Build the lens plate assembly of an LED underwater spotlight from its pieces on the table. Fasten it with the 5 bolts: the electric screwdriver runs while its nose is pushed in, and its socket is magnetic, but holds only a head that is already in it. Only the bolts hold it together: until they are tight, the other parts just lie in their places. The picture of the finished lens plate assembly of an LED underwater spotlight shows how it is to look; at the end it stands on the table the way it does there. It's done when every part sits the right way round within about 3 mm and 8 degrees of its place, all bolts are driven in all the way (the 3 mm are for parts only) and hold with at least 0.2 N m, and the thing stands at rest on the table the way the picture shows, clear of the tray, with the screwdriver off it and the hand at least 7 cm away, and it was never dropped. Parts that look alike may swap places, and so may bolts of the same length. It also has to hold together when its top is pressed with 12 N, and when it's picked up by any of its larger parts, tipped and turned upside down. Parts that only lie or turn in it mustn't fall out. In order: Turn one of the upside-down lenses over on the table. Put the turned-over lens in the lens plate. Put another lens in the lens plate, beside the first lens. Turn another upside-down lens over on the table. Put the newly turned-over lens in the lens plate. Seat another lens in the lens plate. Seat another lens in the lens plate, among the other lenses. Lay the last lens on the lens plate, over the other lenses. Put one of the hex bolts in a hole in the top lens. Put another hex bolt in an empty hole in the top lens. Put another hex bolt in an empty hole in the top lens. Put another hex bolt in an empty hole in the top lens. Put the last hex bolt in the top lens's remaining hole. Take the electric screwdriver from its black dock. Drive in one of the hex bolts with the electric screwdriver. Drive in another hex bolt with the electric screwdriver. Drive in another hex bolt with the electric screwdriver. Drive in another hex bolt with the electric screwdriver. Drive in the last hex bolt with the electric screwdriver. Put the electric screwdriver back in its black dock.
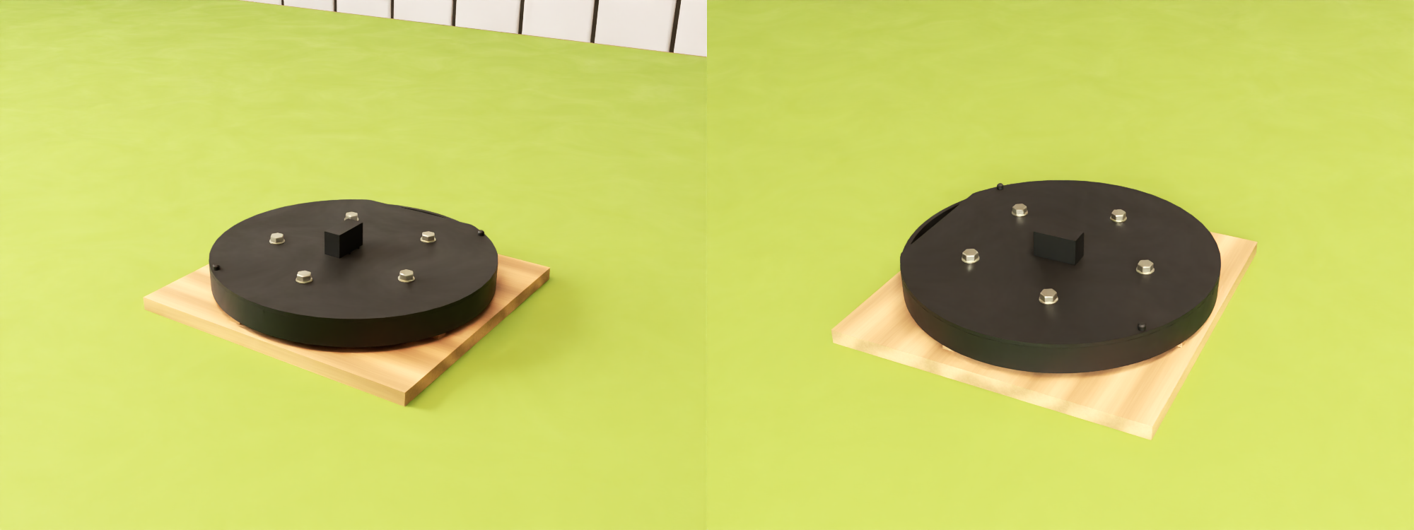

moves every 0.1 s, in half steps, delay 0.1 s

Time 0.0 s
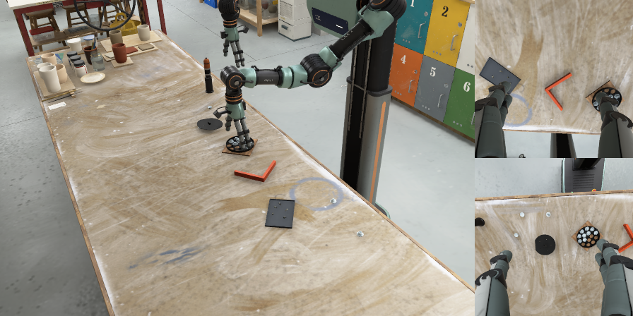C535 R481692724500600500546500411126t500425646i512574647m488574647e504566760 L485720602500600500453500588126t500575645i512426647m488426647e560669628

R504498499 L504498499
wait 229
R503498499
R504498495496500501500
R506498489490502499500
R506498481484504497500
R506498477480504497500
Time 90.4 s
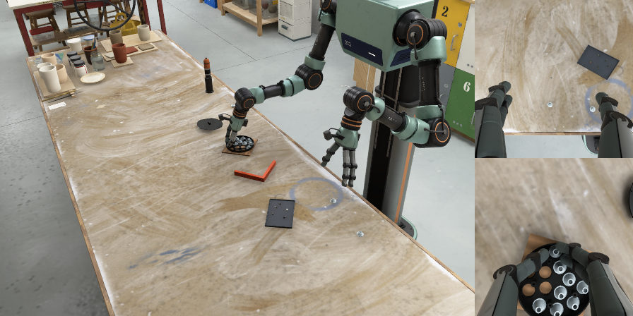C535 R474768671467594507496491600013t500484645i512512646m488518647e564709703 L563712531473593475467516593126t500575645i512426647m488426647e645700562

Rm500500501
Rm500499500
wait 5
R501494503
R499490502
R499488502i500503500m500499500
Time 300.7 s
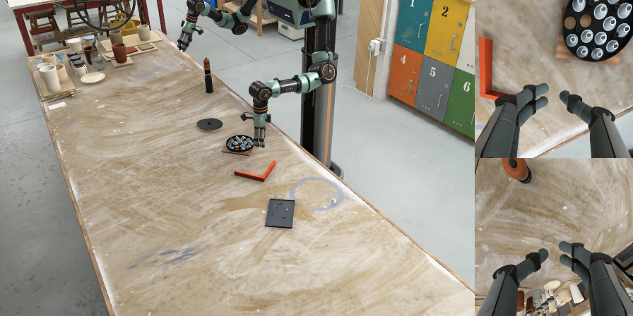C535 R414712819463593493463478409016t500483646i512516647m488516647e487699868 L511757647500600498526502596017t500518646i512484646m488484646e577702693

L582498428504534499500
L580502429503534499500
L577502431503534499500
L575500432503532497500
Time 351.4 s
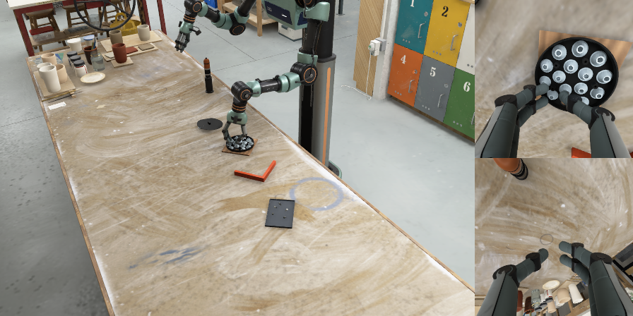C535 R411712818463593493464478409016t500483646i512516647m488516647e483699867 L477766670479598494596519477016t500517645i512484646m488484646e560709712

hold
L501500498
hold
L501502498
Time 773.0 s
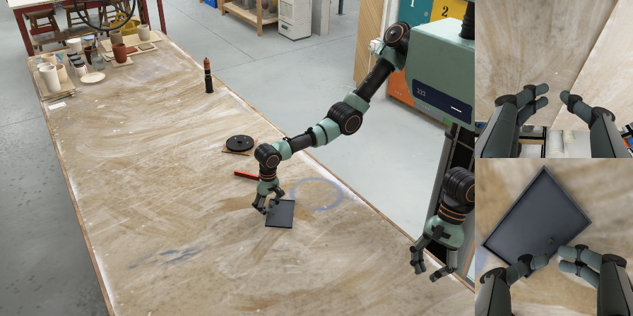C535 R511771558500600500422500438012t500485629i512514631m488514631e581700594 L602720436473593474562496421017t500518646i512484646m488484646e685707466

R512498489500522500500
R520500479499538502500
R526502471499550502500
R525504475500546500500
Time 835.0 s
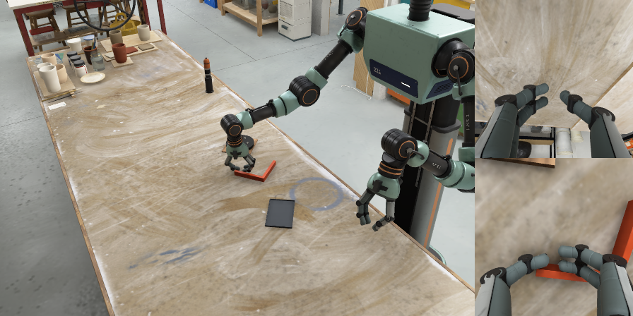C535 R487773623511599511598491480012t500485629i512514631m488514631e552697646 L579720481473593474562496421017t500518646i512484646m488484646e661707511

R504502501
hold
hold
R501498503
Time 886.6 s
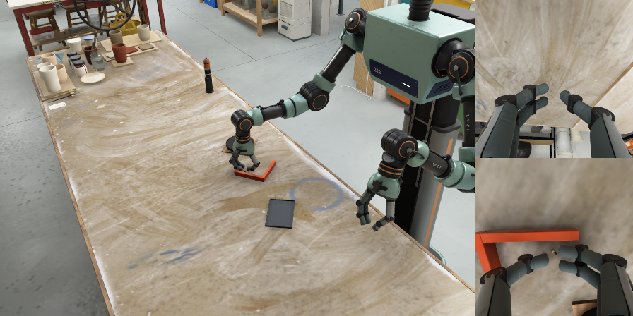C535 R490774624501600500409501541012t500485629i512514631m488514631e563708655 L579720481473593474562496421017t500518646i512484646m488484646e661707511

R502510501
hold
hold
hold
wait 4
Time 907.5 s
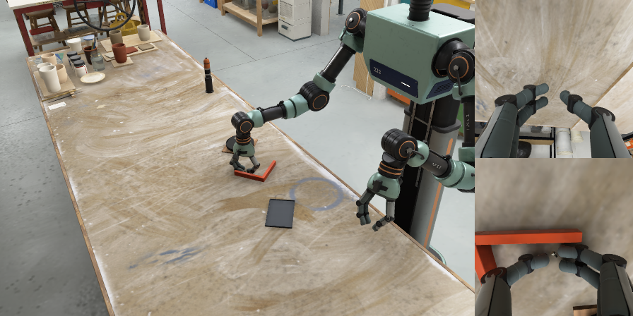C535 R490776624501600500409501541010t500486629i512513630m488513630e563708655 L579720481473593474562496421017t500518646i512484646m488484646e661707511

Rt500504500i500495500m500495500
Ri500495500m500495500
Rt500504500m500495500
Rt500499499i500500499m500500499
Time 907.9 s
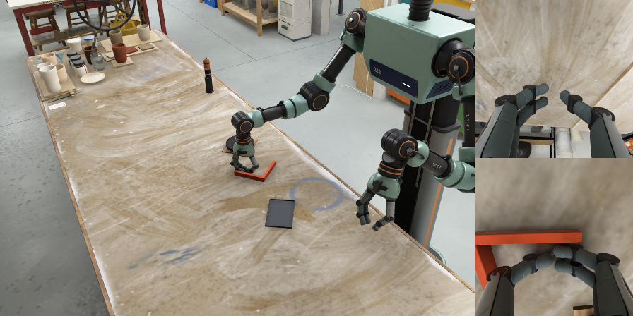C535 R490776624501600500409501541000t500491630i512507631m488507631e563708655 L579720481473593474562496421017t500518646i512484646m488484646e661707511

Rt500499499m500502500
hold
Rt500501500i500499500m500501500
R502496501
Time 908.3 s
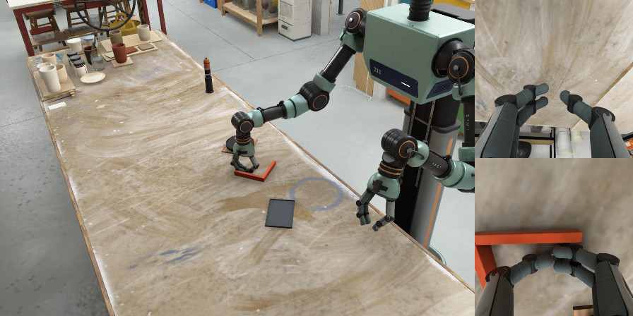C535 R490776624501600500409501541000t500490629i512507630m488507630e563708655 L579720481473593474562496421017t500518646i512484646m488484646e661707511

R501494503m500499500
R501492503
R501490503
R502488501
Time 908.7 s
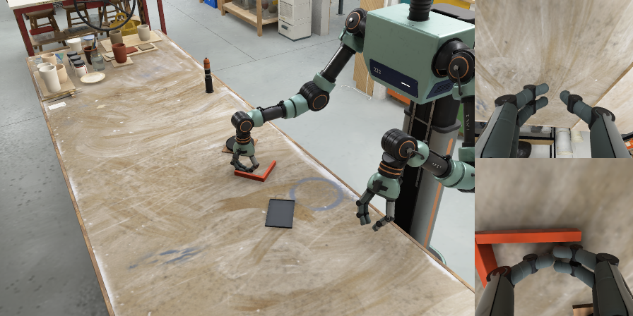C535 R490775624501600500409501541000t500491630i512507631m488507630e563708655 L579720481473593474562496421017t500518646i512484646m488484646e661707511

R502486501
R502488501
R502492501
hold
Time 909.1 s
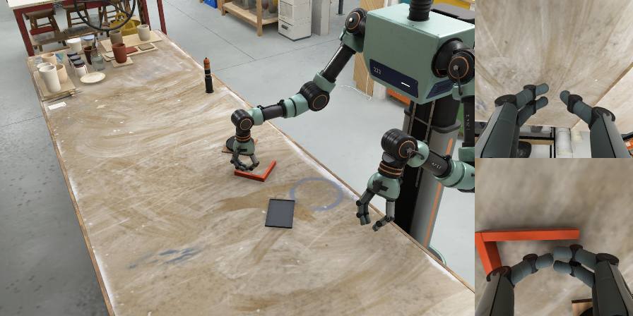C535 R491773624501600500409501541000t500491630i512507631m488506630e564708655 L579720481473593474562496421017t500518646i512484646m488484646e661707511

hold
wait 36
Ri500498499
hold
hold
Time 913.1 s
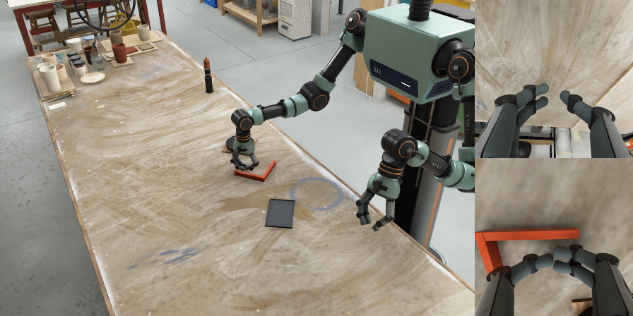C535 R491773624501600500409501541000t500491630i512507631m488506630e564708655 L579720481473593474562496421017t500518646i512484646m488484646e661707511

hold
hold
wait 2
Ri500499500
hold
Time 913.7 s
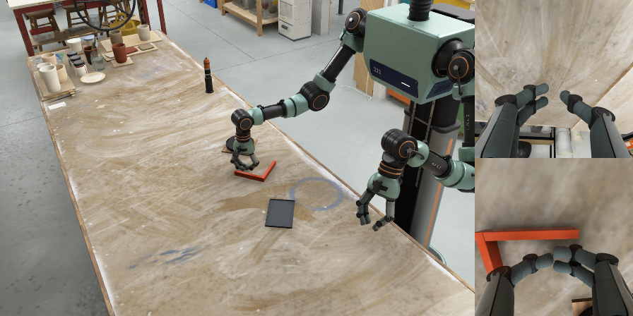C535 R491773624501600500409501541000t500491630i512507631m488506630e564708655 L579720481473593474562496421017t500518646i512484646m488484646e661707511

hold
hold
Ri500499499
hold
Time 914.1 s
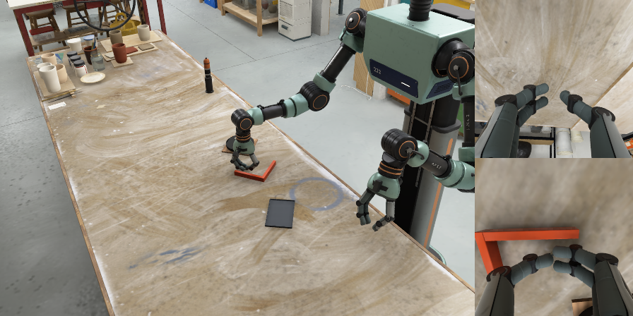C535 R491773624501600500409501541000t500491630i512507631m488506630e564708655 L579720481473593474562496421017t500518646i512484646m488484646e661707511

hold
hold
hold
hold
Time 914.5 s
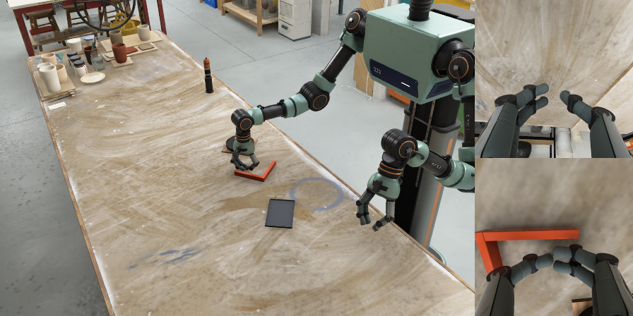C535 R491773624501600500409501541000t500491630i512507631m488506630e564708655 L579720481473593474562496421017t500518646i512484646m488484646e661707511

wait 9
R502496501
R502488501502492501500
R501476503502480501500
R499460504499466502500
R496450511500452500500
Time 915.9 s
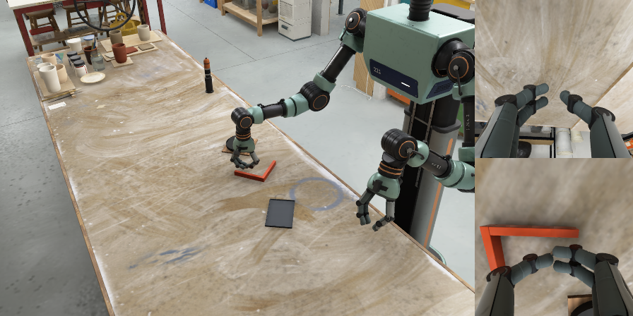C535 R491770624500600500406500533000t500491630i512507631m488506630e564708655 L579720481473593474562496421017t500518646i512484646m488484646e661707511

R492450523500440500500
R486460535500434500500
R481474551498428499500t500501499
R476488561500428500500
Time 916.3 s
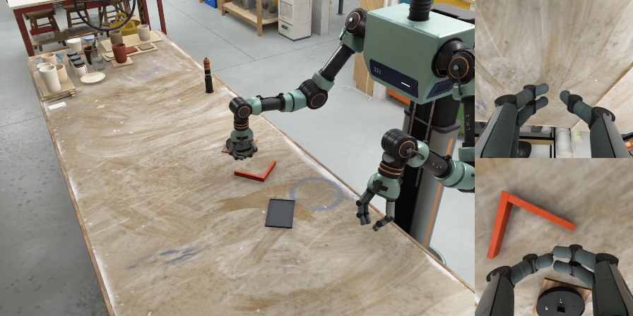C535 R488761630500600500401500490000t500491630i512507630m488506630e562708659 L579720481473593474562496421017t500518646i512484646m488484646e661707511

R475498563500430500500
R477500564500430500500
R478500566500428500500
R476500566500426500500
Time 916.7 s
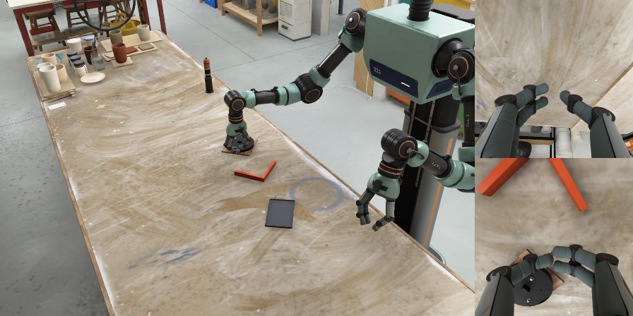C535 R483761643500600500418500442000t500491629i512507630m488506630e559705667 L579720481473593474562496421017t500518646i512484646m488484646e661707511

R474498565500428500500
R474496565500428500500
R474496567500428500500
R475498563500430500500
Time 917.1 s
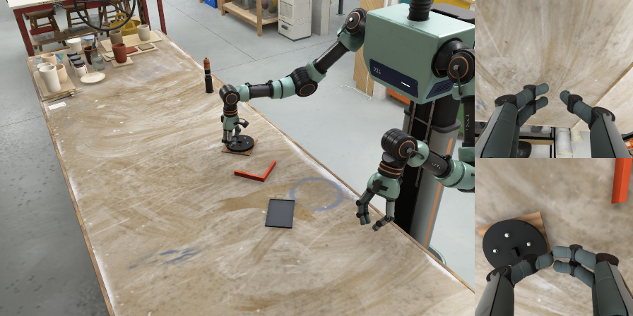C535 R477761656500600500458500409000t500491629i512507630m488506630e555701675 L579720481473593474562496421017t500518646i512484646m488484646e661707511

R476500560499430502500
R481504553499430502500
R487510540500434500500
R494516525502444501500
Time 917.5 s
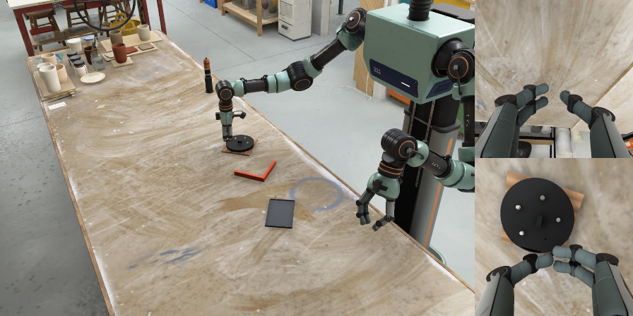C535 R472762668500600500506500400000t500491629i512507630m488506630e552697680 L579720481473593474562496421017t500518646i512484646m488484646e661707511

R498520512502458501500
R501518504500474500500
R503512499500488500500
R503508499499496502500
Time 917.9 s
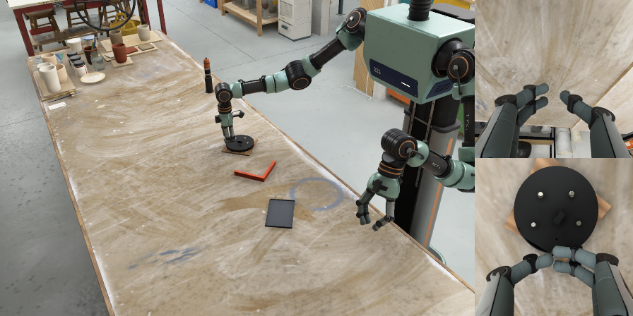C535 R472766670500600500532500405000t500491629i512507630m488506630e550695679 L579720481473593474562496421017t500518646i512484646m488484646e661707511

hold
hold
hold
hold
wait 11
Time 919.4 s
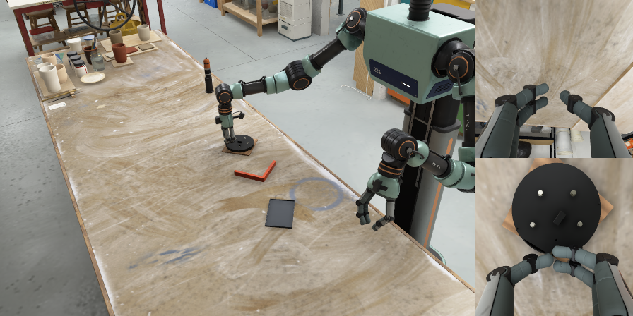C535 R472767670500600500532500405000t500491629i512507630m488506630e550696679 L579720481473593474562496421017t500518646i512484646m488484646e661707511

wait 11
R504498501
R506500502
R509504503
R515506505
R519508506
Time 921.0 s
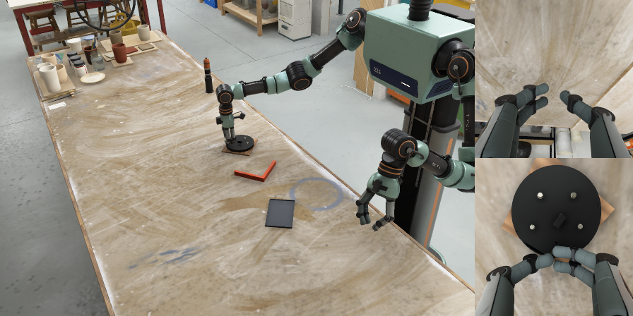C535 R473768671500600500532500405000t500491629i512507630m488506630e551696679 L579720481473593474562496421017t500518646i512484646m488484646e661707511

R519510506
R514508502
R508506503
R502502501
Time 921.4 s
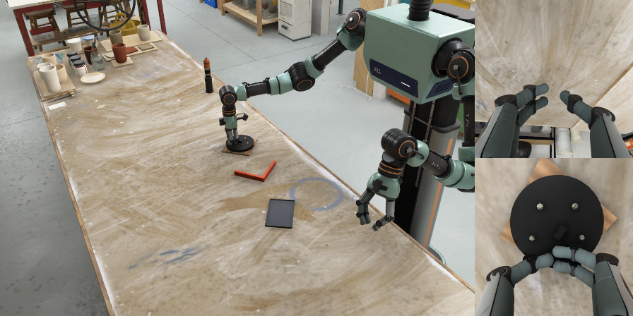C535 R476770672500600500532500405000t500491629i512507630m488506630e554698682 L579720481473593474562496421017t500518646i512484646m488484646e661707511

R502500501
R502500501
hold
hold
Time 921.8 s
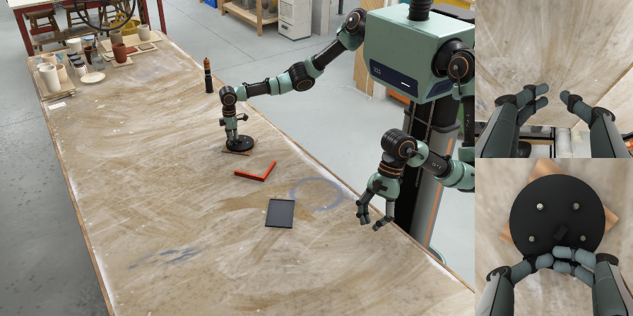C535 R475770672500600500532500405000t500491629i512507630m488506630e554698682 L579720481473593474562496421017t500518646i512484646m488484646e661707511

Ri500499500
Rt500499500i500501500m500501500
Rt500497500i500502500m500503500
Rt500496500i500504500m500504500
Rt500497500i500505500m500505500
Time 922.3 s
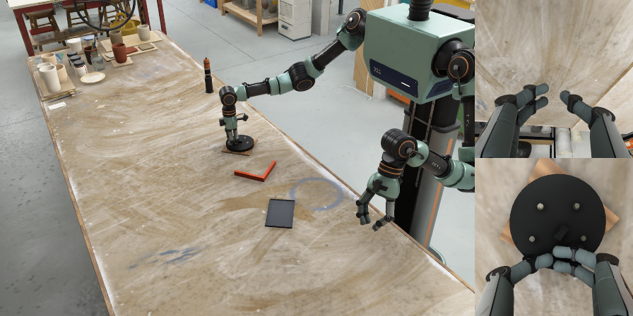C535 R475770672500600500532500405000t500490630i512507631m488507630e554698682 L579720481473593474562496421017t500518646i512484646m488484646e661707511

hold
hold
hold
hold
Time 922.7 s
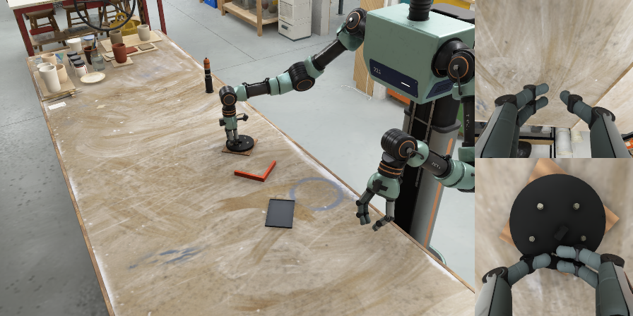C535 R475770672500600500532500405007t500487630i512512631m488512630e554698682 L579720481473593474562496421017t500518646i512484646m488484646e661707511

hold
R502494501
R502490501
R502488501
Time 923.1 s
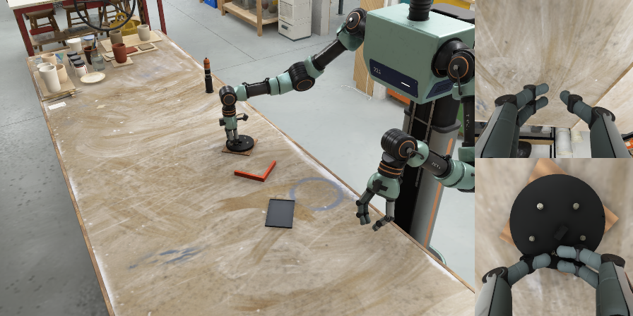C535 R475770672500600500532500405008t500487630i512512631m488512630e554698682 L579720481473593474562496421017t500518646i512484646m488484646e661707511

R503488499
R499490497502502501500
R492492497504504501500
R489494496506504502500
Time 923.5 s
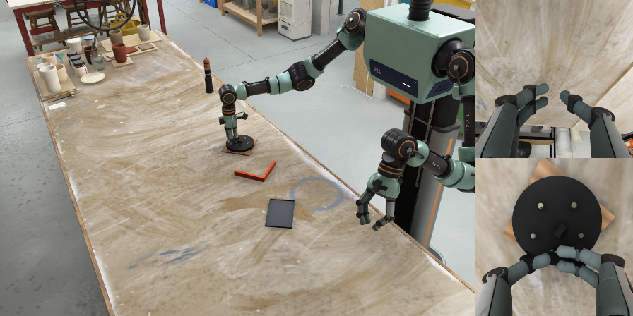C535 R475768671499600501532501405008t500487630i512512631m488512630e554698682 L579720481473593474562496421017t500518646i512484646m488484646e661707511

R487496496506504502500
R491498497506504502500
R494496498
hold
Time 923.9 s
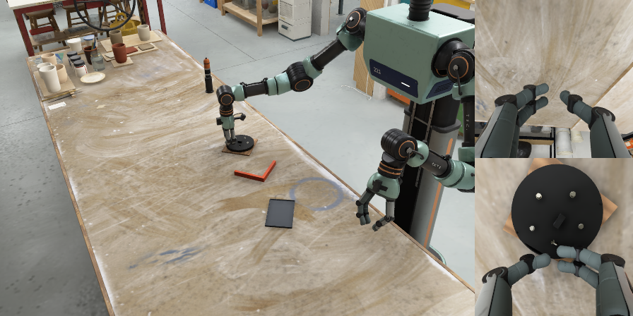C535 R472768671498600505529505404008t500487630i512512631m488512630e552697679 L579720481473593474562496421017t500518646i512484646m488484646e661707511

R502498501
R502498501
hold
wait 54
R501498503500512500500
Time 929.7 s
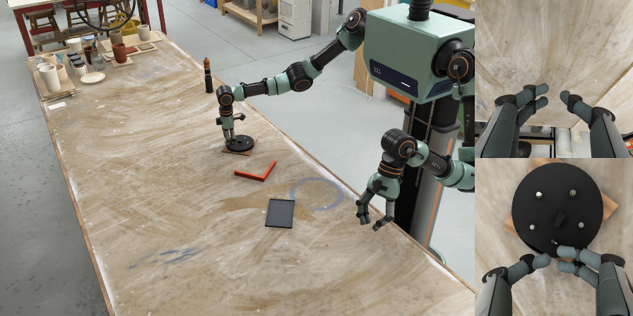C535 R472768671498600505529505404008t500487630i512512631m488512630e551697678 L579720481473593474562496421017t500518646i512484646m488484646e661707511

R502498507500532500500
R503498511500546500500
R502498513500550500500
R502498513500550500500
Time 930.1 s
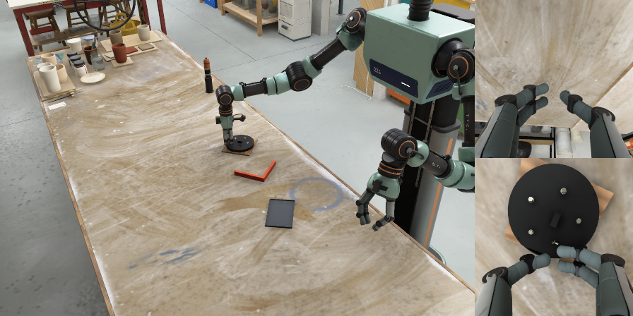C535 R472768672500600505506505400008t500487630i512512631m488512630e551696678 L579720481473593474562496421017t500518646i512484646m488484646e661707511

R502496513500550500500
R501498509500542500500
R503504505
R502510501
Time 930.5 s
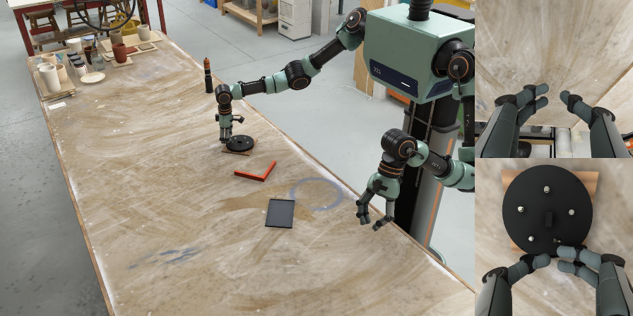C535 R472768674501600505475505403008t500487630i512512631m488512630e549695679 L579720481473593474562496421017t500518646i512484646m488484646e661707511

R502510501
R504506499
R507502498
R508498496
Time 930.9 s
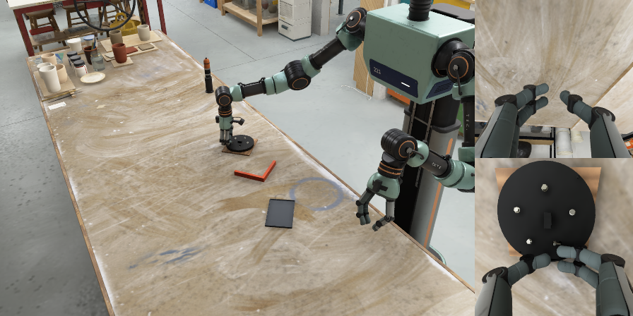C535 R472770674501600505475505403008t500487630i512512631m488512630e549695678 L579720481473593474562496421017t500518646i512484646m488484646e661707511

R507498498
R504498499
R500498500
R498494499
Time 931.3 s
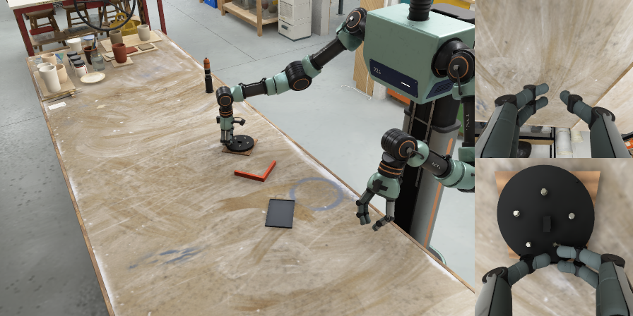C535 R473770674501600505475505403008t500487630i512512631m488512630e550696678 L579720481473593474562496421017t500518646i512484646m488484646e661707511

R499492502
R509490497
R530488487
R537494483
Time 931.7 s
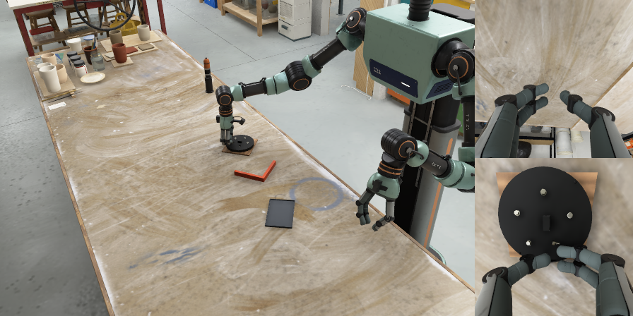C535 R474769673501600505475505403008t500487630i512512631m488512630e550696678 L579720481473593474562496421017t500518646i512484646m488484646e661707511

R524504491
R508508496
R499506497
R497500497
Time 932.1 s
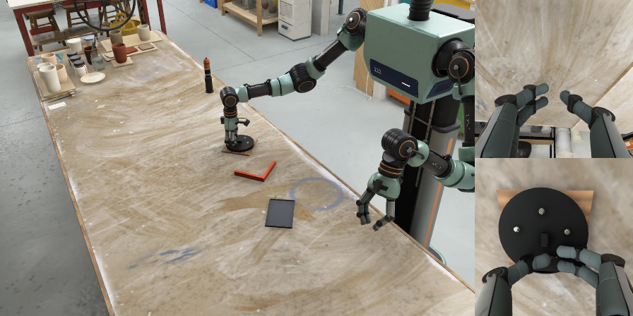C535 R478770671501600505475505403008t500487630i512512631m488512630e555700681 L579720481473593474562496421017t500518646i512484646m488484646e661707511

R499498497
hold
R504496501
R505492504
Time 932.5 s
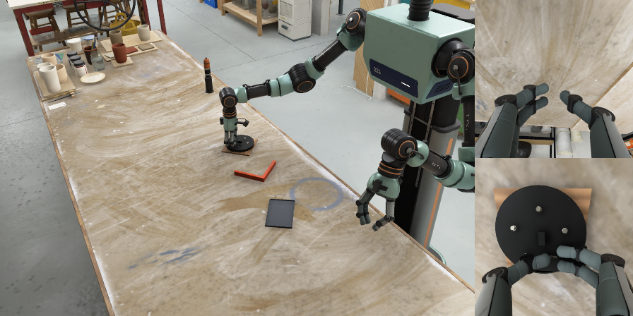C535 R477770671501600505475505403008t500487630i512512631m488512630e554699680 L579720481473593474562496421017t500518646i512484646m488484646e661707511

R505488504
R492488506
R472492510
R466494508500486500500
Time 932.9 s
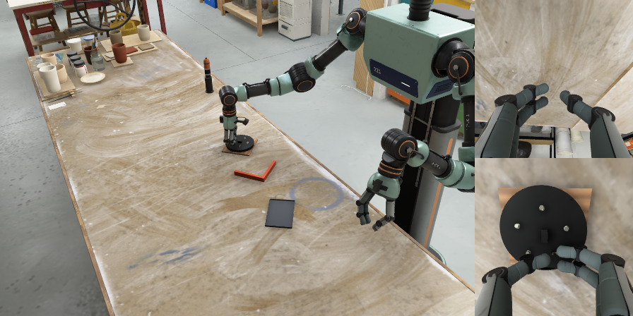C535 R476769672501600505475505403008t500487630i512512631m488512630e554699680 L579720481473593474562496421017t500518646i512484646m488484646e661707511

R479496499500460500500
R496498492502440501500
R501498490502434501500
R502498492500446500500
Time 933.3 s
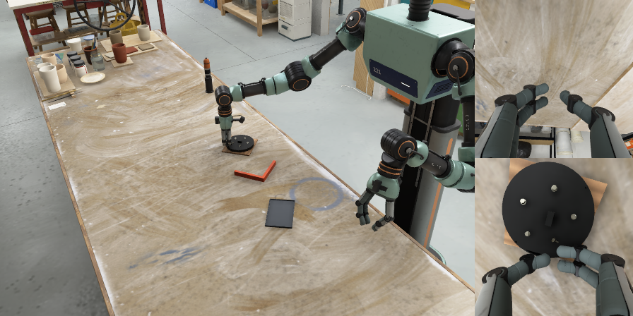C535 R472768671500600506504506400008t500487630i512512631m488512630e550696677 L578720481473593474562496421017t500518646i512484646m488484646e661707511

R501498496500472500500
hold
hold
hold
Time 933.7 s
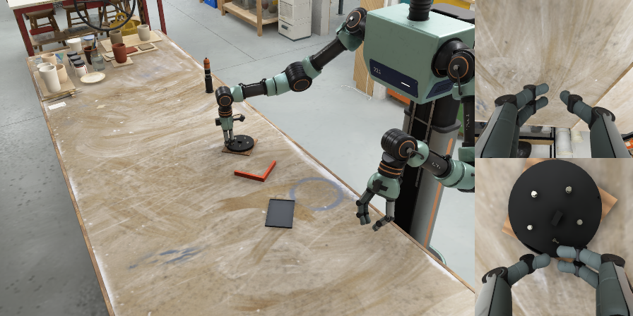C535 R471768671499600506523506403008t500487630i512512631m488512630e550696677 L579720481473593474562496421017t500518646i512484646m488484646e661707511

hold
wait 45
R504498501499504502500
R504500506499514502500
R508504509500522500500
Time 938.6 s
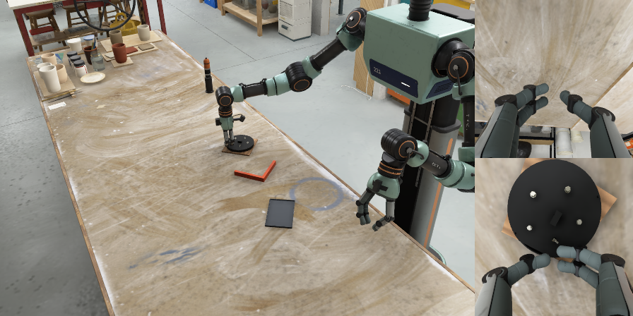C535 R472769671499600506520506402008t500487630i512512631m488512630e550696677 L579720481473593474562496421017t500518646i512484646m488484646e661707511

R506504508500522500500
R503504503
R504502501
hold
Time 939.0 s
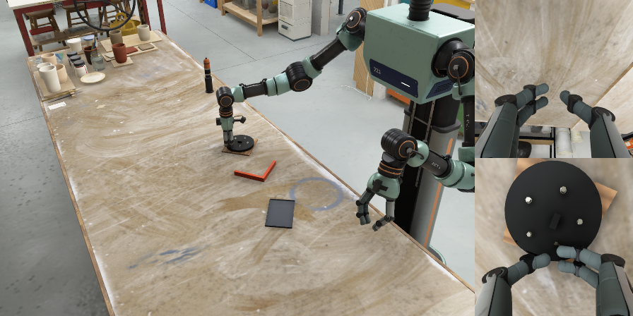C535 R472770672499600506509506401008t500487630i512512631m488512630e551697678 L579720481473593474562496421017t500518646i512484646m488484646e661707511

R503500499
hold
hold
hold
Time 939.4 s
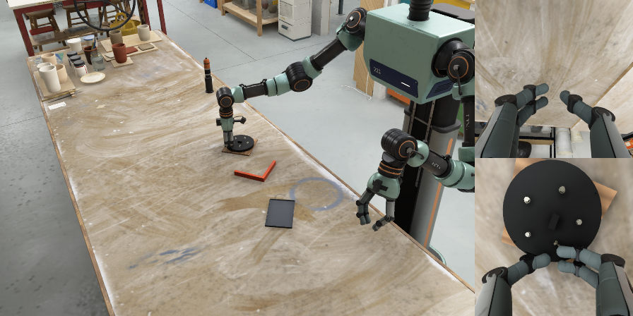C535 R472770672499600506509506401008t500487630i512512630m488512630e551697677 L579720481473593474562496421017t500518646i512484646m488484646e661707511

R502500501
hold
hold
hold
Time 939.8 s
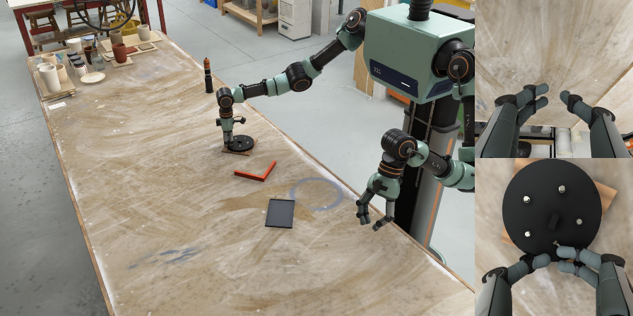C535 R472770672499600506509506401008t500487630i512512630m488512630e550696677 L579720481473593474562496421017t500518646i512484646m488484646e661707511

hold
hold
hold
hold
